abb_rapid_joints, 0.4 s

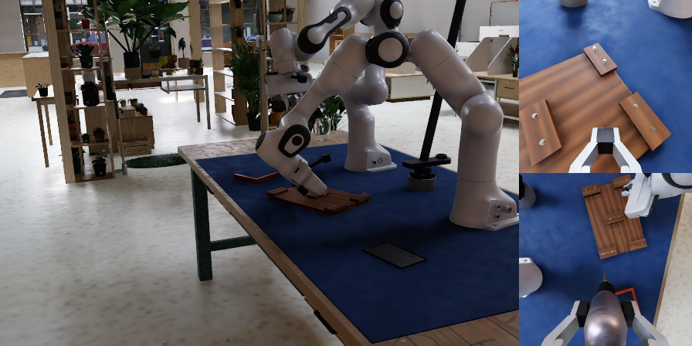R joints 12 -31 -3 152 22 61 -102, 412 -249 322, -6 35 -93, 98 18 0, 34. L joints 35 39 -4 105 19 82 15, 435 62 62, -74 11 -67, 11 99 3, 0. Camera 1180 1678 610, -30 -92 -26, -95 32 -3
T_ROB_R: MoveAbsJ [12.1,-31.0,-3.1,151.9,22.2,61.3,-101.9], vmax, fine, tool0;
T_ROB_R: g_MoveTo 34.2;
T_ROB_L: MoveAbsJ [35.0,39.3,-3.7,104.7,18.8,82.4,14.7], vmax, fine, tool0;
T_ROB_L: g_MoveTo 0.0;

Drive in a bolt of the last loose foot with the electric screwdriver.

T_ROB_R: MoveAbsJ [12.0,-31.0,-3.1,151.8,22.2,61.5,-101.9], vmax, fine, tool0;
T_ROB_R: g_MoveTo 0.0;
T_ROB_L: MoveAbsJ [30.9,41.9,-3.5,104.9,26.5,80.2,15.9], vmax, fine, tool0;
T_ROB_L: g_MoveTo 0.2;
